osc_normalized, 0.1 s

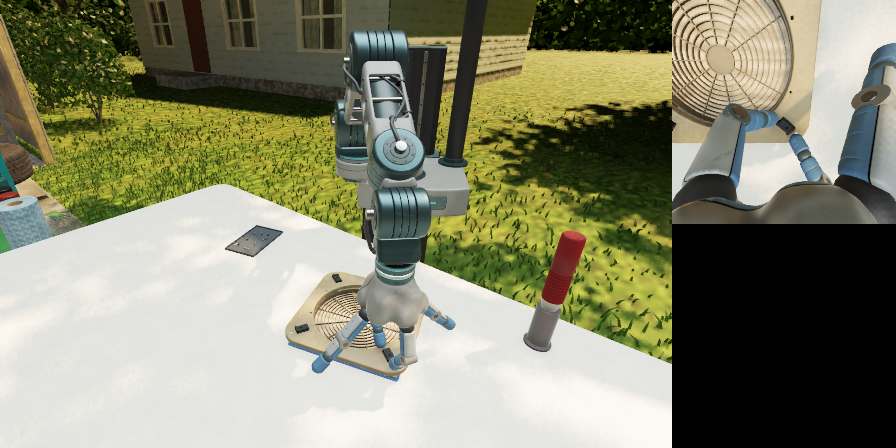R 620 22 46, -1 0 -100, 84 55 0, 29, tips 0 -24 157, 124 0 138, 0 24 157, -125 0 138. Base. Camera 1071 27 523, -87 -18 -47, -20 98 0

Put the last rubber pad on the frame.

[-0.004, 0.004, 0.008, 0.000, 0.000, 0.000, 0.63, 0.000, 0.000, 0.000, 0.000, 0.000, 0.000, 0.000, 0.000, 0.000, 0.000, 0.000, 0.000, 0.000, 0.000, 0.000]
